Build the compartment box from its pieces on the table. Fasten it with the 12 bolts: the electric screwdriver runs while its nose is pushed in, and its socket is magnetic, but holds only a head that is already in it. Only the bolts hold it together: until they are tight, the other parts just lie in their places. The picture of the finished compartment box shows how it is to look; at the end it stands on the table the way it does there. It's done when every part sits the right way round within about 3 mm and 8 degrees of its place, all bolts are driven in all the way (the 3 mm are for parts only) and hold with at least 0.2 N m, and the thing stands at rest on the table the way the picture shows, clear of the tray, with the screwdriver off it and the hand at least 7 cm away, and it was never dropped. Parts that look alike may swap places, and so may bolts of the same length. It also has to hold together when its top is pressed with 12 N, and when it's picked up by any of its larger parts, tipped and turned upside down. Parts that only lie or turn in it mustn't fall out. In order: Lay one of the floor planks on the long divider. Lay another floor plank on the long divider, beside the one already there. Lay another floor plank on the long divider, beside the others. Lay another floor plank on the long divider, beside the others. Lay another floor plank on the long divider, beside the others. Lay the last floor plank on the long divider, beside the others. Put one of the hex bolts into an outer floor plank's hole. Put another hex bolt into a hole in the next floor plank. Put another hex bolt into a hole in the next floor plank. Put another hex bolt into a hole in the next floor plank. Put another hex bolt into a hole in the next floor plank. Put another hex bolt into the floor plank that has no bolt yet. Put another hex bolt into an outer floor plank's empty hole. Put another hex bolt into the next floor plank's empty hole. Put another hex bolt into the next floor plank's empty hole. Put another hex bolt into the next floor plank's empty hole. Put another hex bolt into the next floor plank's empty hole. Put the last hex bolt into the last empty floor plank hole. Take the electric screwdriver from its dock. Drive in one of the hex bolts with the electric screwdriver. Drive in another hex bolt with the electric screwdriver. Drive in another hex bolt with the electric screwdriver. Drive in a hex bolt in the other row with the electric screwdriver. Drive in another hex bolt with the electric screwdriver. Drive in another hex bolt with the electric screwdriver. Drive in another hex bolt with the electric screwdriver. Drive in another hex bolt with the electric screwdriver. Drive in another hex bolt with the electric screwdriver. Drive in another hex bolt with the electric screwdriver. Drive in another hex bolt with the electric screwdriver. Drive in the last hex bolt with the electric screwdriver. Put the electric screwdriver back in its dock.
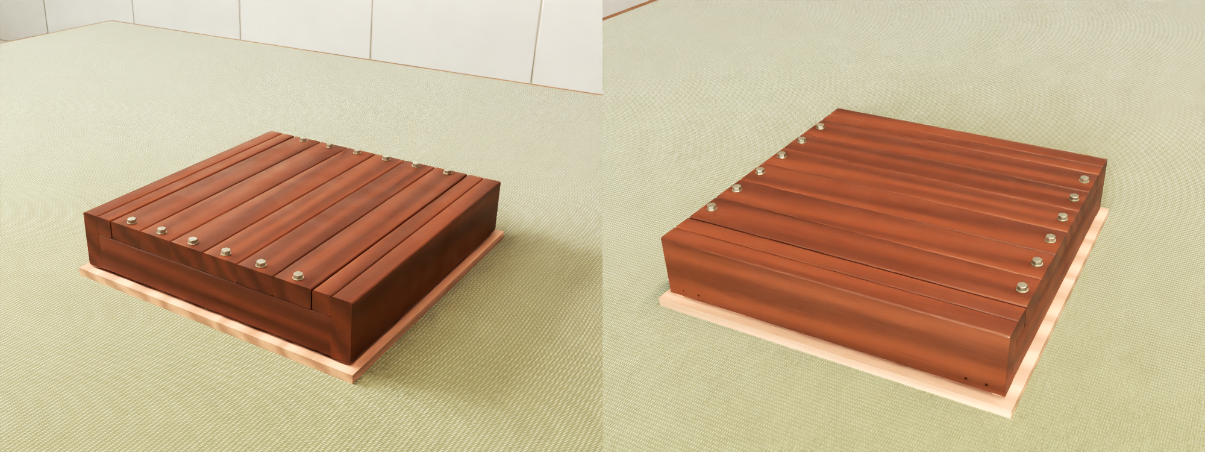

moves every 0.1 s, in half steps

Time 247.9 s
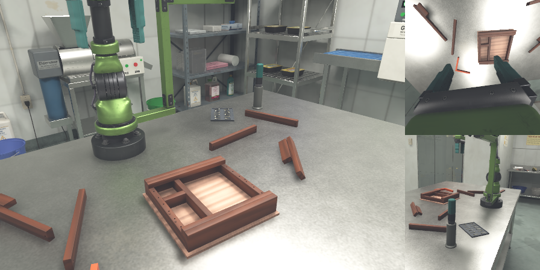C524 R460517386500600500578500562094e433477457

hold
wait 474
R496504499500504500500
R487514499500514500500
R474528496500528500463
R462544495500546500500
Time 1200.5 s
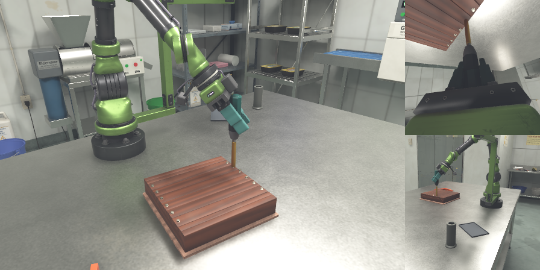C524 R525568409561579488520500598033e439478454

hold
hold
hold
R502508500
hold
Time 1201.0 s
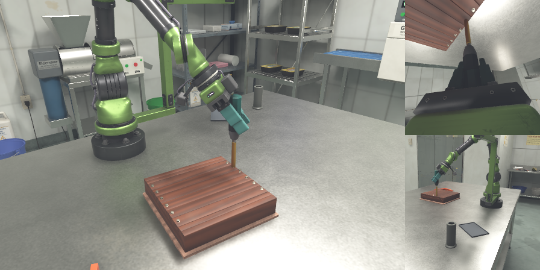C524 R525569409561579488520500598033e439478454

hold
hold
hold
hold
hold
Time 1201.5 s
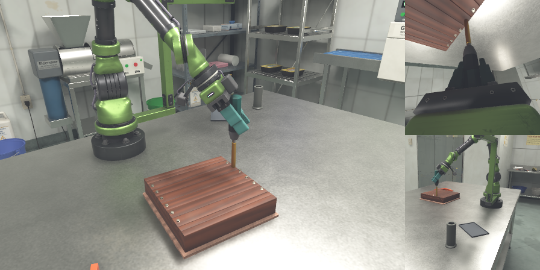C524 R525569409561579488520500598033e439478454

hold
hold
hold
R502508500
hold
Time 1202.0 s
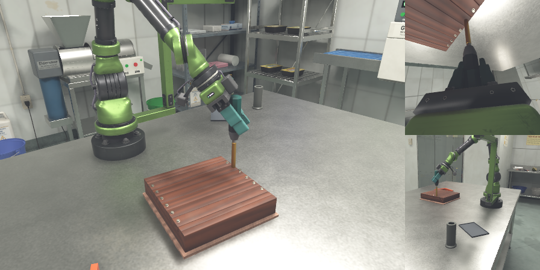C524 R525569409561579488520500598033e439478454

R502506500
hold
R502506500
hold
R502508500
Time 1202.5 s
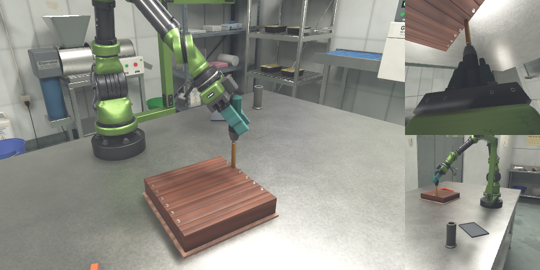C524 R525569409561579488520500598033e439478454

hold
hold
hold
hold
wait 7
R500500500
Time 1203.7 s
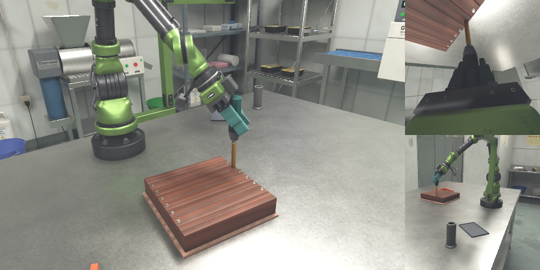C524 R525569409561579488520500598033e439478454

R499496502
R498492500
R500492500
R500490500
hold
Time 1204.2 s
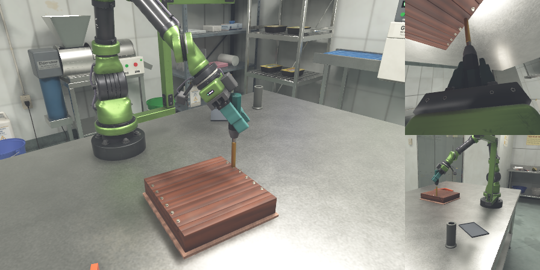C524 R525567410561578488520500598033e438478455

R500498500
R500502500
hold
hold
R498498500
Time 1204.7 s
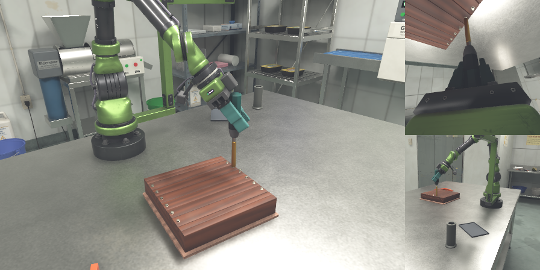C524 R525567410561578488520500598033e438478455

hold
hold
R500498500
hold
R500496500
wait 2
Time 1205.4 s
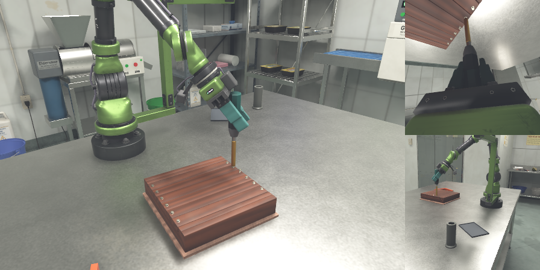C524 R524567410561578488520500598033e438478456

R500498500
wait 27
R500498500
R500494500
R500490498
R503488493
R507486488
